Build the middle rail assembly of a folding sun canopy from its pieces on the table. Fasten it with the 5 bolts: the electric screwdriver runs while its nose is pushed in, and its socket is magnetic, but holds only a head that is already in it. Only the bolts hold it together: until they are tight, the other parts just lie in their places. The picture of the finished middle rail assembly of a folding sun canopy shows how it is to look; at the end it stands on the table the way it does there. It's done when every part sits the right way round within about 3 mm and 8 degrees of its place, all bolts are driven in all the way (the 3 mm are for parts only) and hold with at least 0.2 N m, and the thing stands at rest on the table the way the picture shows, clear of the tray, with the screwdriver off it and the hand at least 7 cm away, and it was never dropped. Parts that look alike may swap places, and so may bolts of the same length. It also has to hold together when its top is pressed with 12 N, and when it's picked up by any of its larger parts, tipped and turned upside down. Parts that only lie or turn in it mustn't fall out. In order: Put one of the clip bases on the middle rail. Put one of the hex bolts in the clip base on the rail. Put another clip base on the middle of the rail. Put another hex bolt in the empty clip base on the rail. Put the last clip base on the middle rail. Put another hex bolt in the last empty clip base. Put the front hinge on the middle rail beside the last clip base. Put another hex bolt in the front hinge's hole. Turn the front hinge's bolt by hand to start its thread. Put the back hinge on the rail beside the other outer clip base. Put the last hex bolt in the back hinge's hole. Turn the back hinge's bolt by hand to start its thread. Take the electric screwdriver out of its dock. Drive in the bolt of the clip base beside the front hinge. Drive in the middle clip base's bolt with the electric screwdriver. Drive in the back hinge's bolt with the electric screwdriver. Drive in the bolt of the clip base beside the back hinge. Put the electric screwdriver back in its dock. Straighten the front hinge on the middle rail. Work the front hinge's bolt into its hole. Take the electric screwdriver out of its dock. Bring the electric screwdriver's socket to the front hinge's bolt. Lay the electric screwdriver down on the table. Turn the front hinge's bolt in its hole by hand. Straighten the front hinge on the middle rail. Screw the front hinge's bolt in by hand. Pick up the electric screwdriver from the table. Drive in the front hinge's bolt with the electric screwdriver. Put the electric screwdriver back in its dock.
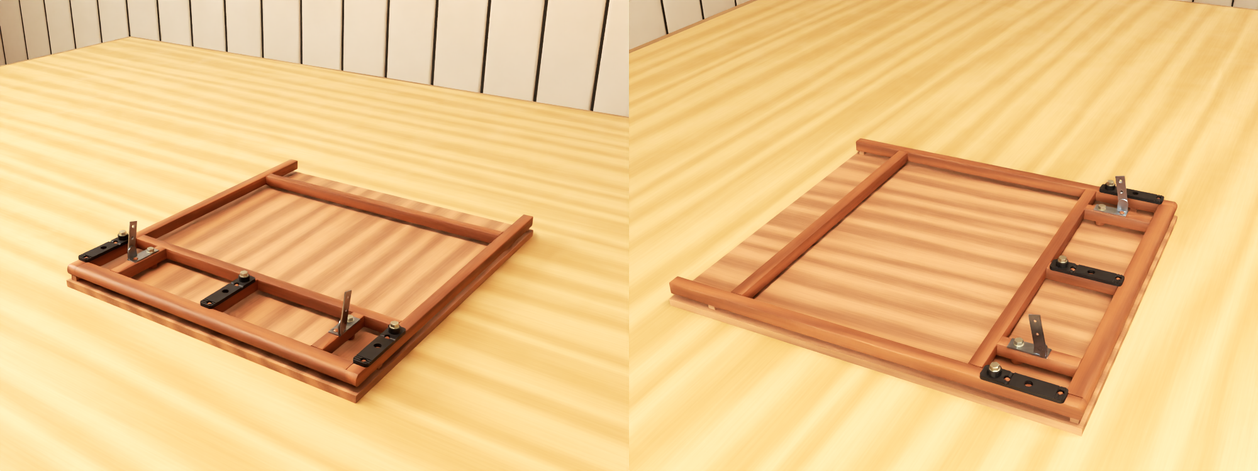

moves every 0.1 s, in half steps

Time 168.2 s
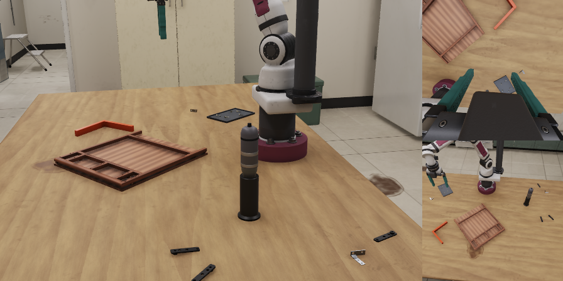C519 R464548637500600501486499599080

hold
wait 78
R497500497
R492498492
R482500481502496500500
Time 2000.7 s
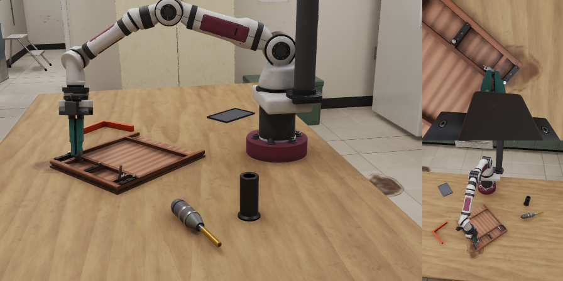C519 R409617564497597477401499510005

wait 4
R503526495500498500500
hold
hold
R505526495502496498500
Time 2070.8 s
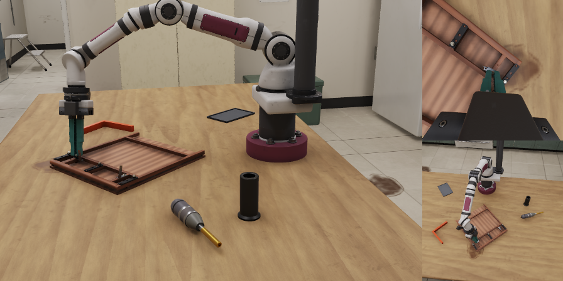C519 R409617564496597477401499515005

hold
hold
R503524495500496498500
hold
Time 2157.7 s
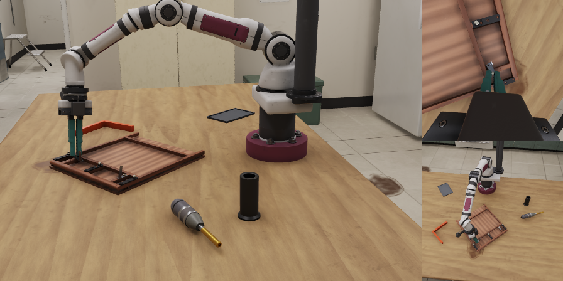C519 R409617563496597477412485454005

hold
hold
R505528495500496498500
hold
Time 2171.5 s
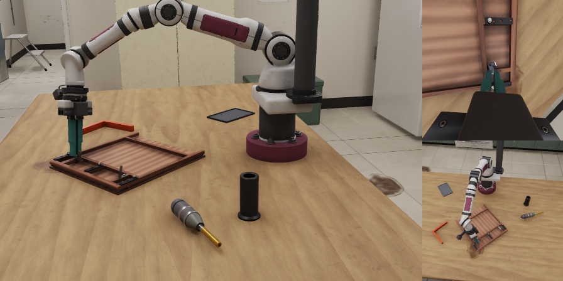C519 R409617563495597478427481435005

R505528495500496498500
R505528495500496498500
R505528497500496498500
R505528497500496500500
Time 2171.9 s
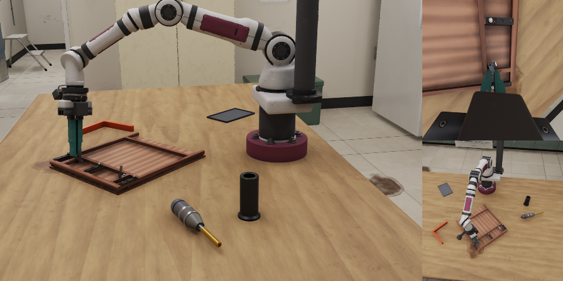C519 R409617563496597477428481433005

R505528497500496500500
R505528497502496498500
R505528495502496498500
hold
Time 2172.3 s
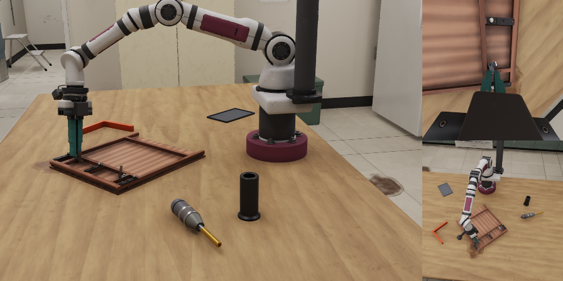C519 R409617563495597478429481432005

R505528495500496498500
R505528495500496498500
hold
R505528495500496500500
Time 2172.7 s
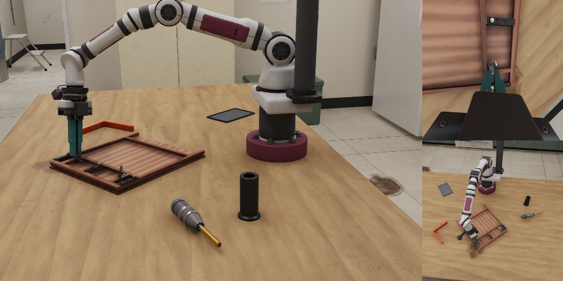C519 R409617563496597477430481432005

hold
R505528497502496498500
R505528497502496498500
hold
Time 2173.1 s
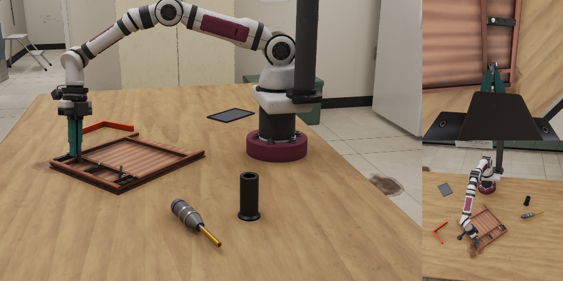C519 R409617563496597478431481430005

R503528495500496500500
hold
R503528495500496498500
R505528497502496498500
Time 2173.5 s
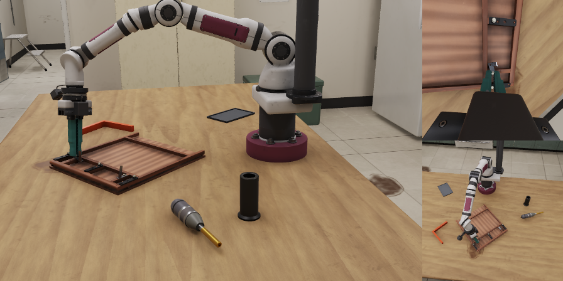C519 R409617563496597477432481429005

R505528497502496500500
R505528497500496500500
hold
R505528497500496498500
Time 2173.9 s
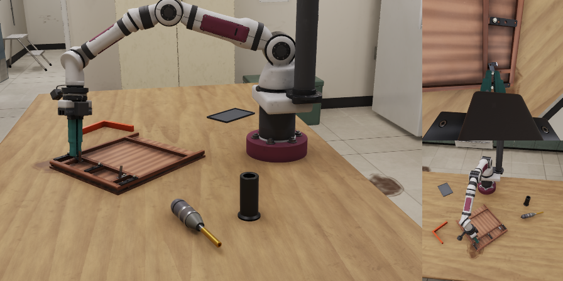C519 R409617563496597477433480428005

hold
R505528497502496500500
hold
hold
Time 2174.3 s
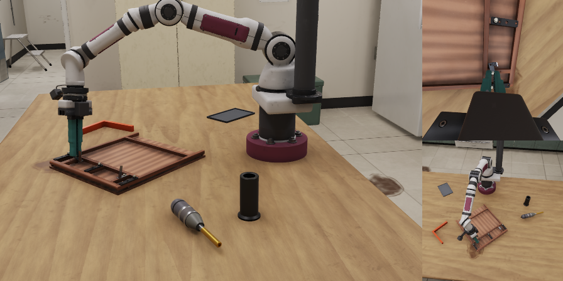C519 R409617563495597477435480427005

R505528495500496498500
hold
hold
hold
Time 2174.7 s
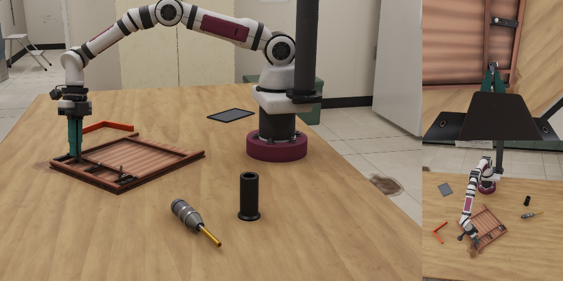C519 R409617563496597477435480426005

hold
hold
hold
hold
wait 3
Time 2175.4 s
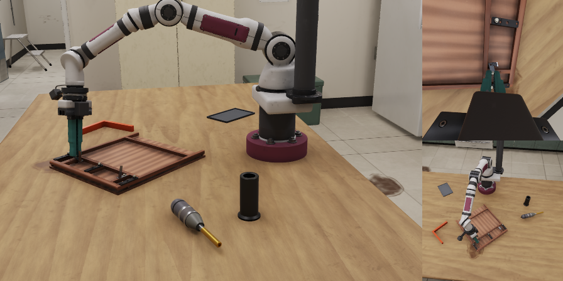C519 R409617563496597477436480426005

hold
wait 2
R505528497500500498509
R505520497
R506512499500502498500
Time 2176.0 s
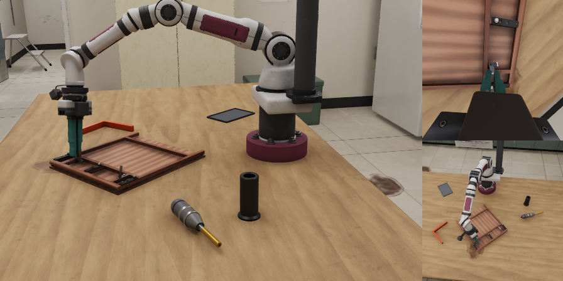C519 R409617563496597477435480427005

R506510501500532490500
R506510501498572481500
R506510501498596475500
R506510499498602473509
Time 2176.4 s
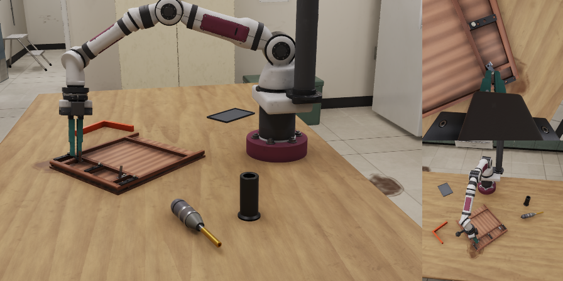C519 R409617563496597477406488468006

R506510499496602472500
R506510499496600474500
R506510499498570481500
R505510497500532490500
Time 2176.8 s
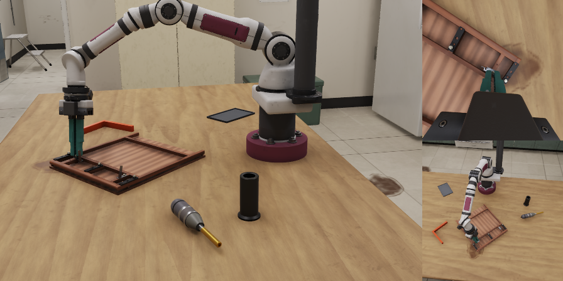C519 R410617563496597477403502525006

hold
hold
hold
R505510497500500498490
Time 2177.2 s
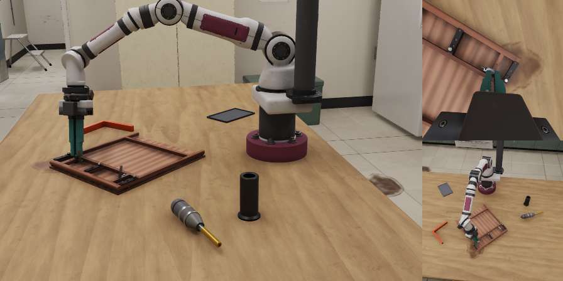C519 R410617563496597478404502527006

hold
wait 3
R505512497
R503516497
R503518495
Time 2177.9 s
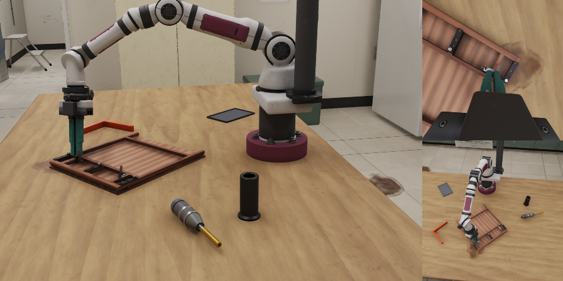C519 R410617563496597478404502527005

R503520495
R503524495
R504526493
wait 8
R503526495498498500500
R503526495500496500500
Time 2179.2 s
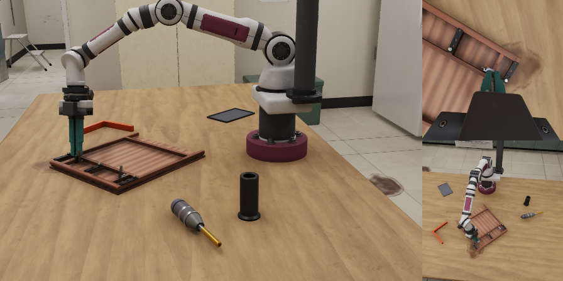C519 R410617563496597477404502527005

hold
hold
R504526493500496500500
hold
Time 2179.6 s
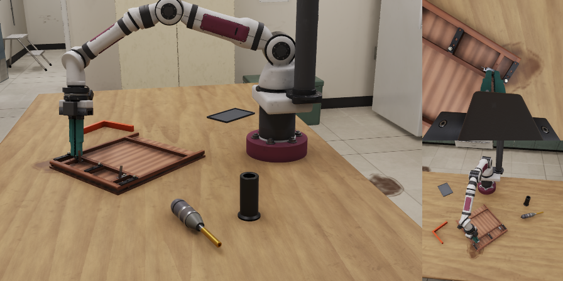C519 R410617563496597477403502525005

R503526495500496498500
hold
R503526495500496500500
hold
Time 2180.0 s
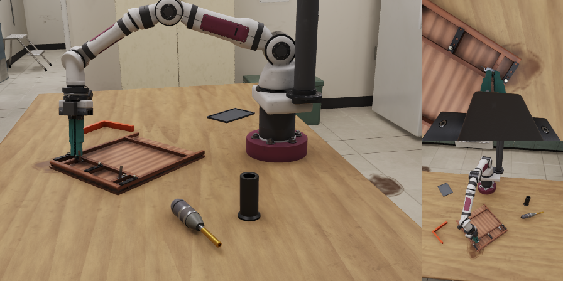C519 R410617563496597477403502524005

hold
R504526493500496498500
hold
R506524493502496500500
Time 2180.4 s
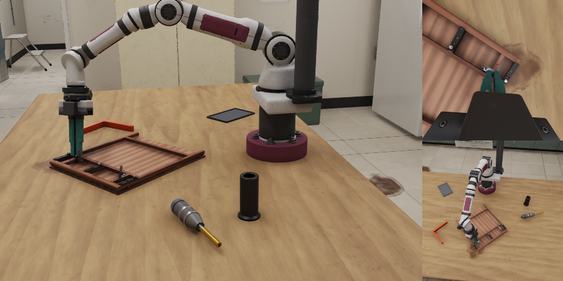C519 R409617563496597477403502522005

hold
R506526493500496498500
hold
R506526493500496498500
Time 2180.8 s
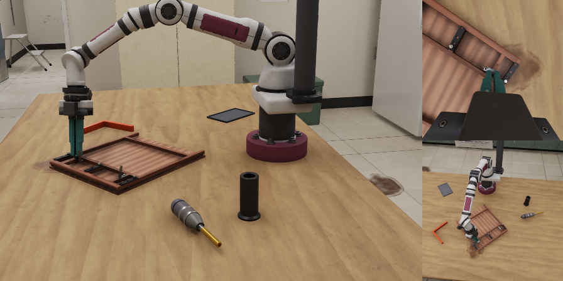C519 R409617563496597478402501521005

R504526493
R504526493500496500500
R503526495500496500500
hold
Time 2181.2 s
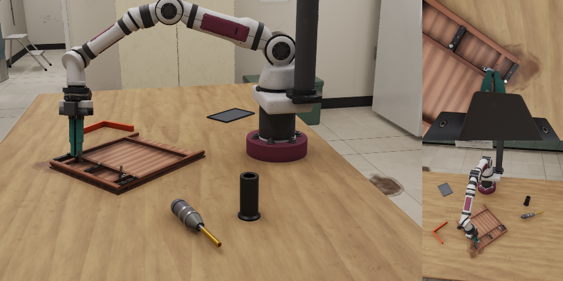C519 R409617563496597477402500520005

R503526495500496498500
R505526495500496498500
R506526493500496500500
R506526493500496500500
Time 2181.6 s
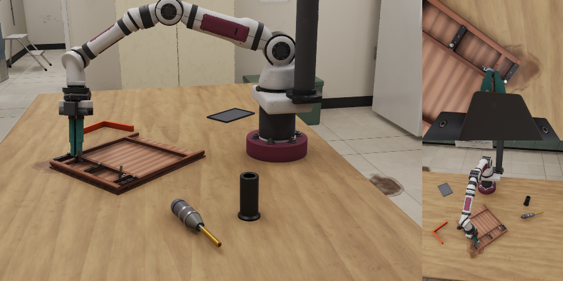C519 R409617563496597477402500518005

R506526493500496498500
R506526493500496498500
R506526493500496498500
R505526495500496498500
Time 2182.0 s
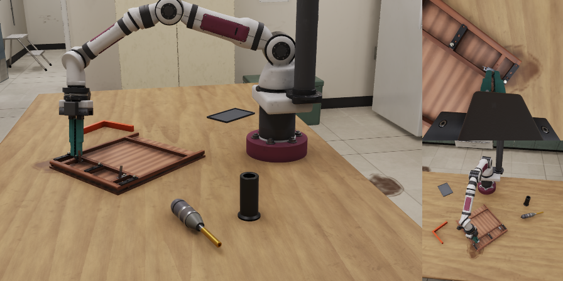C519 R409617563496597477401499516005

R505526495500496498500
hold
R503526495500496500500
hold
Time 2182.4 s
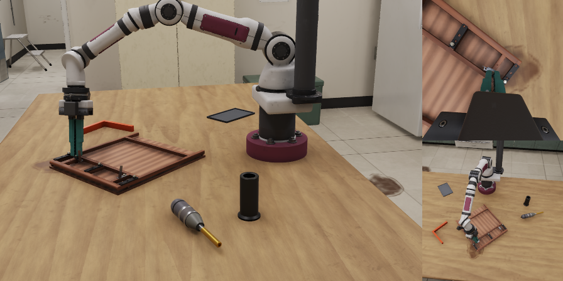C519 R409617563496597477401499515005

R504526493502496498500
R506526493502494498500
hold
R505526495500496500500
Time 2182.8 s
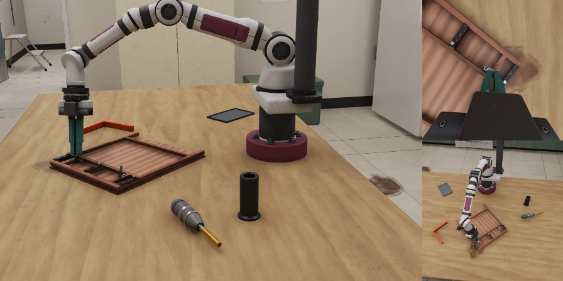C519 R409617563496597478401499513005

hold
R505526495500496498500
R506526493500496498500
hold
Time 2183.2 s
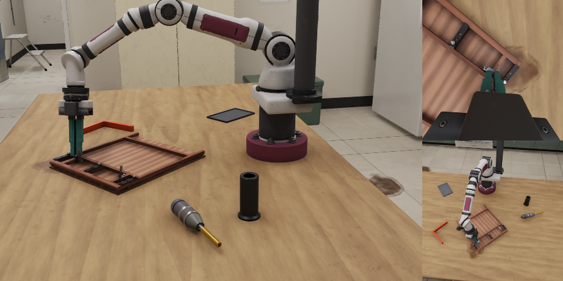C519 R409617563496597477401499512005

R506526493500496500500
R506526493500494498500
R506526493500494498500
hold
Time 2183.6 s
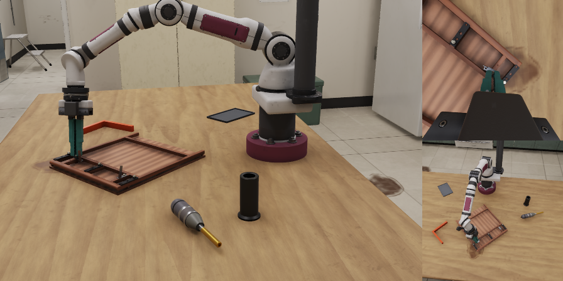C519 R409617563496597477401498510005

R506526493500496500500
hold
R506526493500496498500
R506526493500496498500
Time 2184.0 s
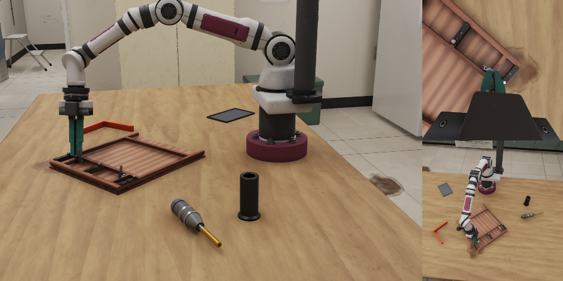C519 R409617563496597477400498509005

R506526493500496498500
R506526493500494498500
hold
hold
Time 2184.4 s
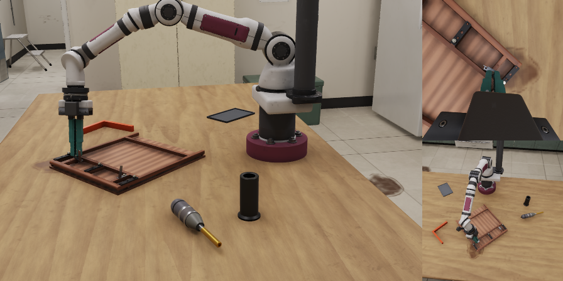C519 R409617563496597477400498507005

R506526493500496500500
hold
R506526493500494498500
hold
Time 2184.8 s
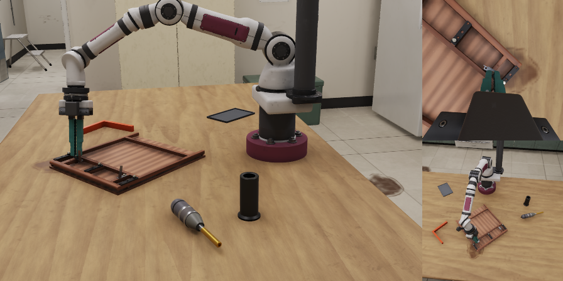C519 R409617563496597477400497506005

hold
R504526493500496500500
hold
R503526495500494500500
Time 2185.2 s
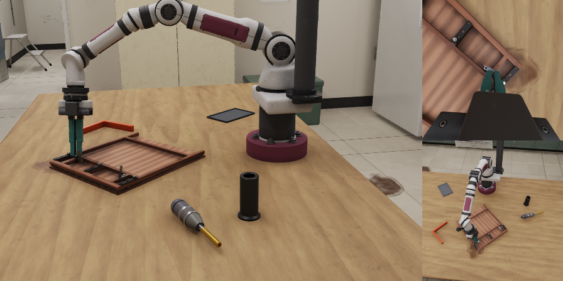C519 R409617563496597477400497505005

R505526495
hold
R505526495502496498500
hold
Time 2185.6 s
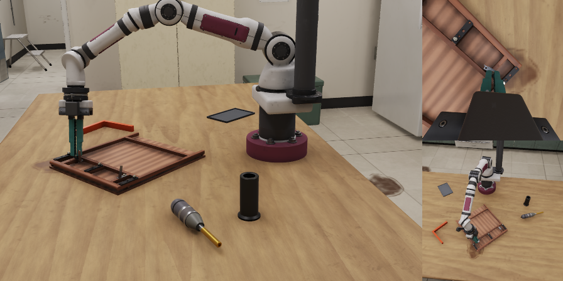C519 R409617563496597477400496503005

hold
R505526495500494500500
hold
hold
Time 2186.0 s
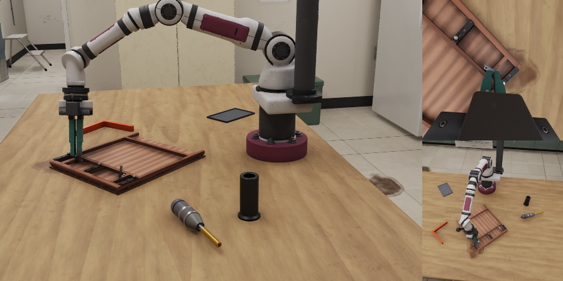C519 R409617563496597477400496501005

R506526493502496498500
hold
R506526493500496498500
hold
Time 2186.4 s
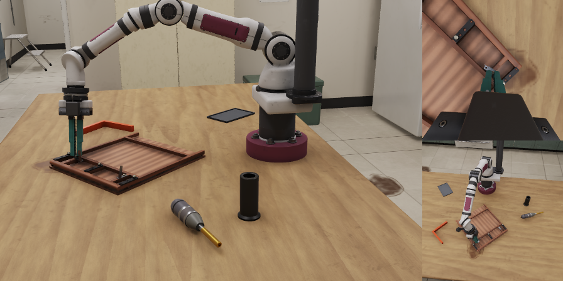C519 R409617563496597477400495500005

R506524493500496498500
hold
R505526495500496498500
hold
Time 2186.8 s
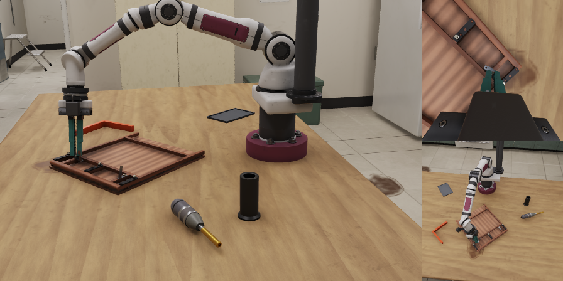C519 R409617563496597477400495499005

R505526495500496500500
hold
R505526495502496498500
hold
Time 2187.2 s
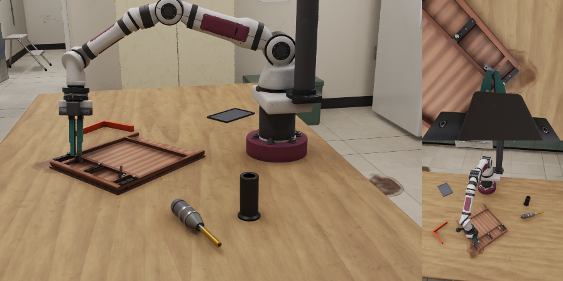C519 R409617563496597477400495497005

hold
hold
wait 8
R505526495500500498509
R505520497
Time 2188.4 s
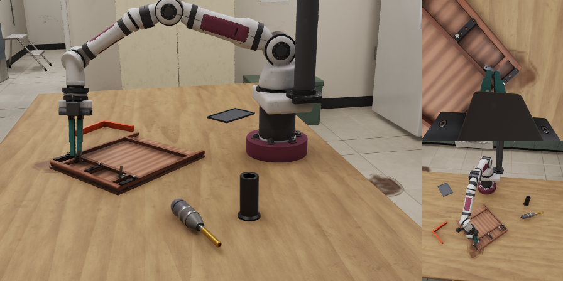C519 R409617563496597478400495496005

R504512499
R506508499501506496500
R506508499499512494500
R506508499499512496500
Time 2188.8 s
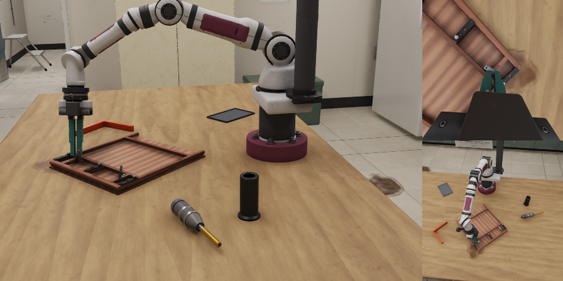C519 R409617563496597477400496501005

hold
hold
R506508499501500496500
hold
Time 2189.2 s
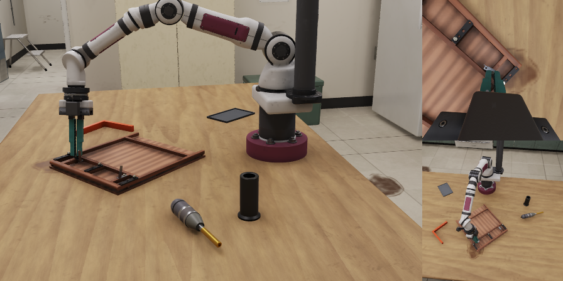C519 R409617563495597477400496504005

hold
R504508499500500498490
hold
hold
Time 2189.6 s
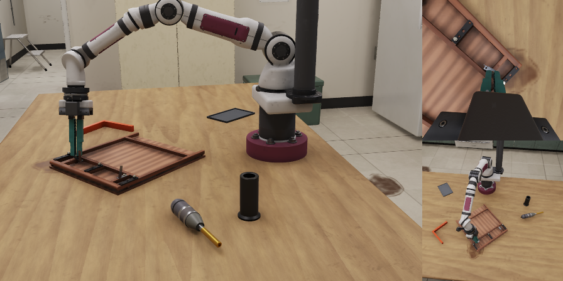C519 R409617563496597477400496504005

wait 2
R505512497
R505514497
R505518495
R505522495
R505526495
R506528493
R506530493
hold
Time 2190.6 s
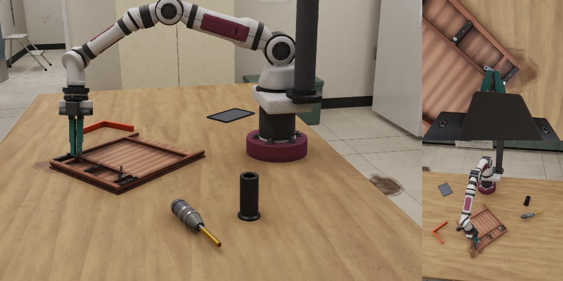C519 R409617563495597477400496504005

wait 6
R506530493500498498500
hold
R506530493500496498500
hold
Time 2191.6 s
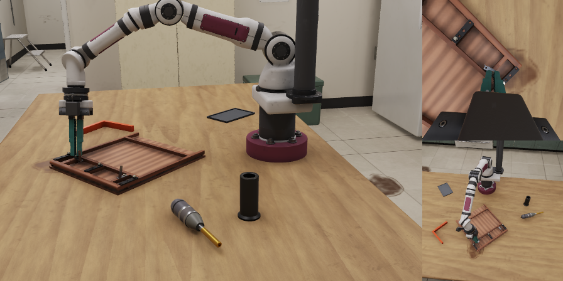C519 R409617563496597477400496502005

hold
R506530493502496498500
hold
hold
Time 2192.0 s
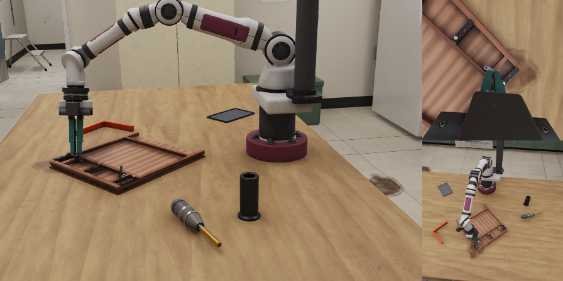C519 R409617563496597477400496501005

R506530491500496498500
hold
R506530491500496498500
hold
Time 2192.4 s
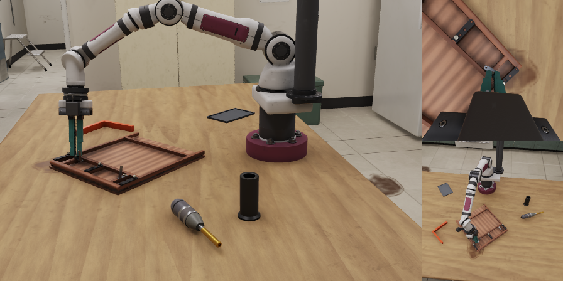C519 R409617563496597477400496500005

R506530493500496498500
hold
R504530493500496500500
hold
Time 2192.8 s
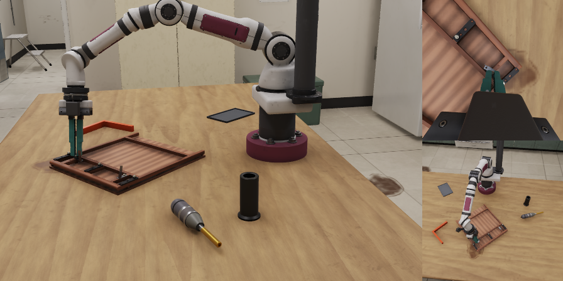C519 R409617563496597477400495498005

R506530493502496498500
R506530493502496498500
hold
R506530493500496498500
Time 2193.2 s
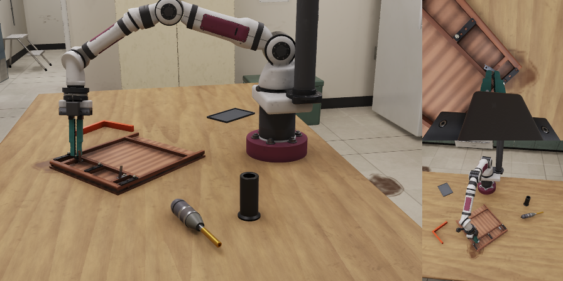C519 R409617563496597477400495497005

hold
R506530493500496498500
R506530493500496500500
hold
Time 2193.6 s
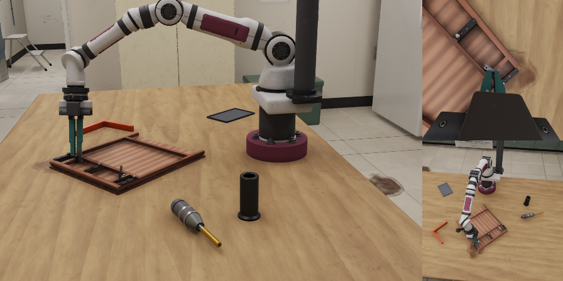C519 R409617563495597477400494495005

R506530493502496498500
hold
R506530493500496498500
R506528493500496498500
